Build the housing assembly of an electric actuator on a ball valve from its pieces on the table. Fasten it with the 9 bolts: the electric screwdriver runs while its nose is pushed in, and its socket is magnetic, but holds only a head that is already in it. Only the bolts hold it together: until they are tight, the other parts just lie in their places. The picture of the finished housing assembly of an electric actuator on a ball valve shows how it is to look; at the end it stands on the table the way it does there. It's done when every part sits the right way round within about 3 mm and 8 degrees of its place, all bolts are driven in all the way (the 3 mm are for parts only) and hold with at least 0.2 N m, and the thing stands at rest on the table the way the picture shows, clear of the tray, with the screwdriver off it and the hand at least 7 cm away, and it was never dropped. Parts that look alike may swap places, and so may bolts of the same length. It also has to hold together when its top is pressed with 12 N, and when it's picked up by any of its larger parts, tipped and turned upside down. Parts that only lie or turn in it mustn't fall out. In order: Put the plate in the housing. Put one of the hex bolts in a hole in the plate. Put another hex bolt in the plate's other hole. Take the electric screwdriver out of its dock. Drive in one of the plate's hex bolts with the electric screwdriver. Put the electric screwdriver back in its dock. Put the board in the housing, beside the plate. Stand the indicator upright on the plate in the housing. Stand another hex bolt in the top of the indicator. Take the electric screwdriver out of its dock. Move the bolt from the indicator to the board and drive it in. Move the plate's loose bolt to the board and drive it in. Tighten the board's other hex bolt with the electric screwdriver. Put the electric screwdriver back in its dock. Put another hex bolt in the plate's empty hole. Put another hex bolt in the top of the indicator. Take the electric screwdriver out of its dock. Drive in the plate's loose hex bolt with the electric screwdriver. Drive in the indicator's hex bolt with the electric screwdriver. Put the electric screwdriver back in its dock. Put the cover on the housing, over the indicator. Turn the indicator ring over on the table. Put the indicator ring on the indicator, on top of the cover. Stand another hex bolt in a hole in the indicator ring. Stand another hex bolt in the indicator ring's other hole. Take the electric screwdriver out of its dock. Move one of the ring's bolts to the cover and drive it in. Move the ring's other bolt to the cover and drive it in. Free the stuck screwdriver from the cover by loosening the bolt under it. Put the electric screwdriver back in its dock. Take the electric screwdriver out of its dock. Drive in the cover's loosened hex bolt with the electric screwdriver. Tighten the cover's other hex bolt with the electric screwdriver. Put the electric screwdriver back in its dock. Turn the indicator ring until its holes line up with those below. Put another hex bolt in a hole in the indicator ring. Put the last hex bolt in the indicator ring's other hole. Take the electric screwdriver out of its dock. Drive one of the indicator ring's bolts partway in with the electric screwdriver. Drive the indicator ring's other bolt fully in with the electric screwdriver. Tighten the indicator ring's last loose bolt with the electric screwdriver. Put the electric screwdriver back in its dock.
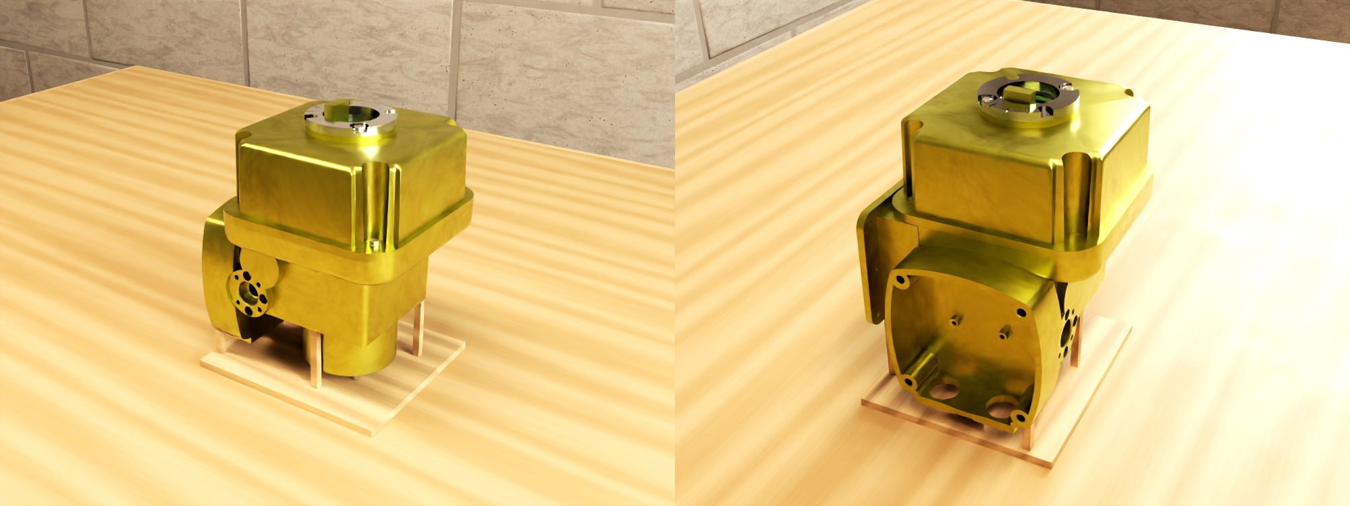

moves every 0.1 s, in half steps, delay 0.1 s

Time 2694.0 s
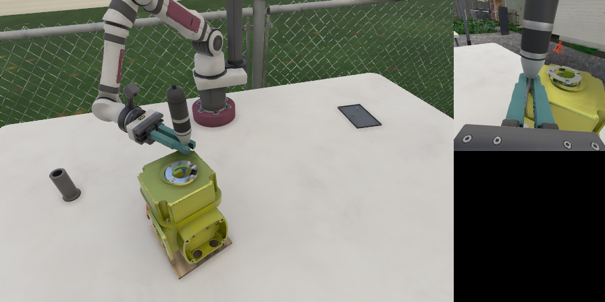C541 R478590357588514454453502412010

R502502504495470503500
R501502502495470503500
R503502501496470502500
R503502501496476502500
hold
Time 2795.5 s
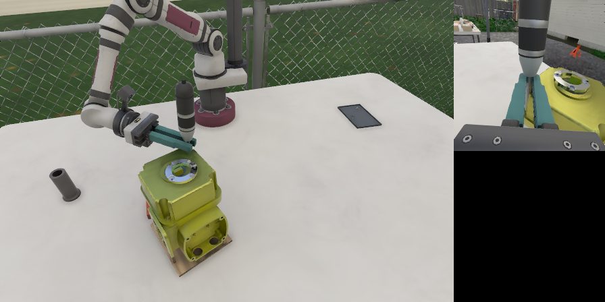C541 R479590359594515470470499405010

R504500503504482498500
R503500501
hold
hold
hold
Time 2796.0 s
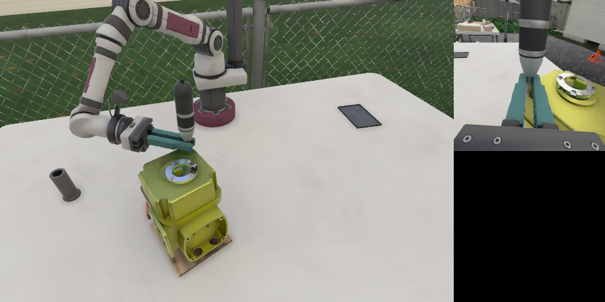C541 R478590359597515480480499402010

hold
hold
hold
hold
R503500501502500499514
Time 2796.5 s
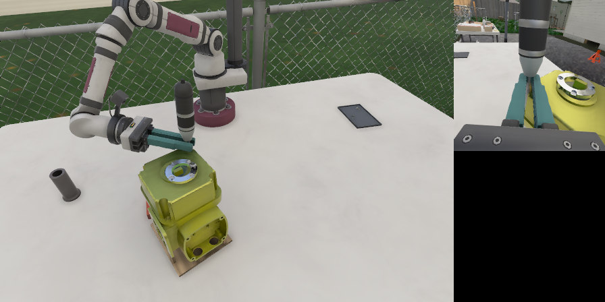C541 R479590359597515481481499402010

R503500501502500499507
hold
hold
hold
R501500497500510500500
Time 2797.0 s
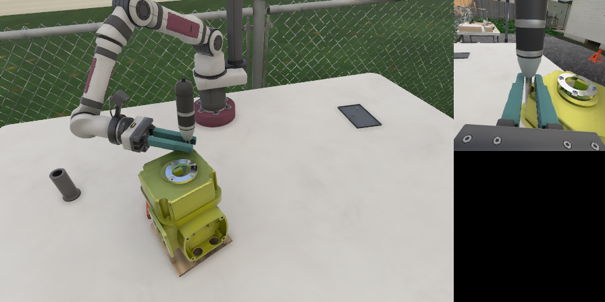C541 R479590360597515481481500402017

R500498496500524500500
R500498496500536500500
R500500496500538500500
R497500495500538500500
R497500495500538500500
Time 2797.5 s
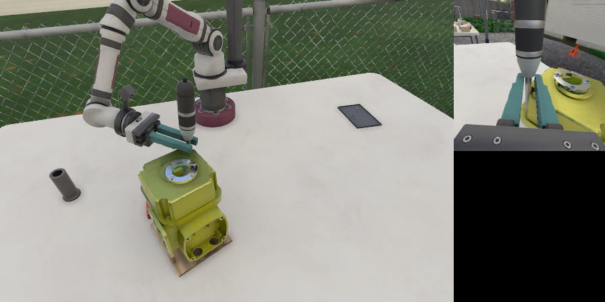C541 R479590359589515457457500410017

R497500495500538500500
R497500495500538500500
R497498495500538500500
R498500496502536499500
R496500497502536499500
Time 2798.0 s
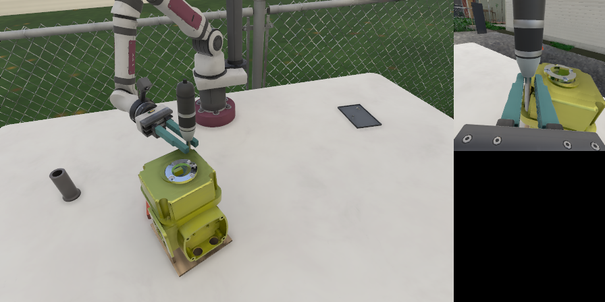C541 R478589357569515429428500431017

R495500496500538500500
R495500496500538500500
R495500496500538500500
R496500497500538500500
R495500498500538500500
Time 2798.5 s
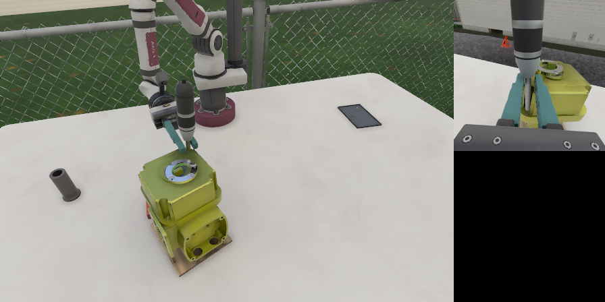C541 R477590356540515410409500459017

R495500498500528500500
R497500499500514500500
hold
R499500498500500500483
hold
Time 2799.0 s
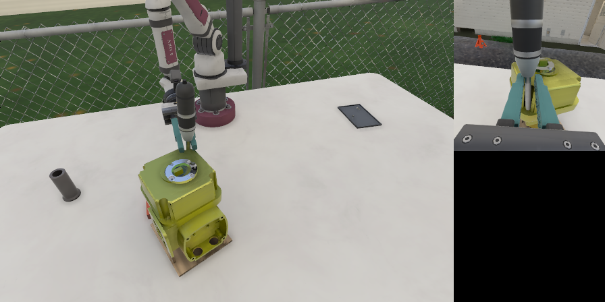C541 R476590356525515404403500475017

hold
hold
R500500500
hold
hold
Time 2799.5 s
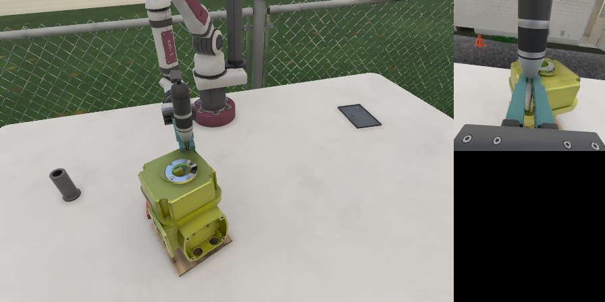C541 R476590356525515404403499475010

R500500500501492497500
R503498501501480497500
R504498503501470497500
R504498503501466497500
R504498503501468497500
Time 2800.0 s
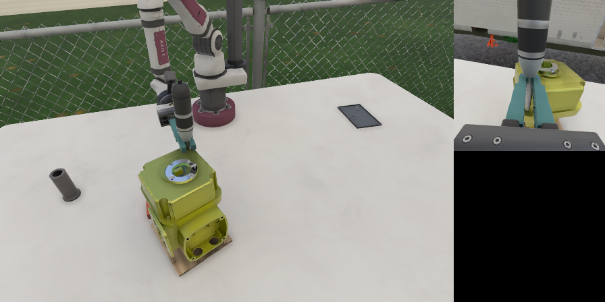C541 R477590356541515410409499459010

R504498503501468497500
R502498504501468497500
R502498504501466497500
R502498504501466497500
R502498504502468499500
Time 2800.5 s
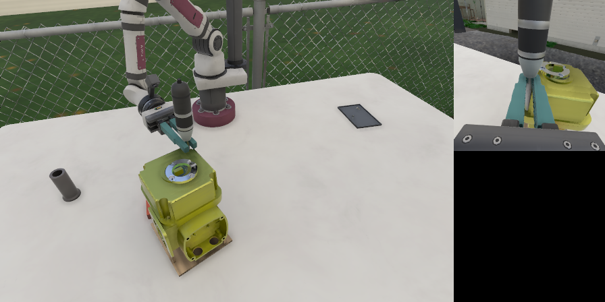C541 R478590357567515427426499432010

R502500504502468499500
R502500504501468497500
R502500504501468497500
R502500504501468497500
R502500504504468498500
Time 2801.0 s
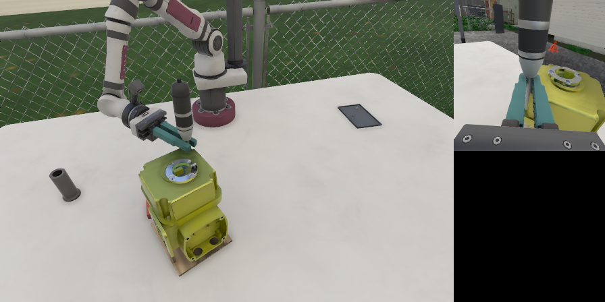C541 R478590359586515451450499413010

R502500504504468498500
R502500504502468499500
R503500505502468499500
R502500504504476498500
hold
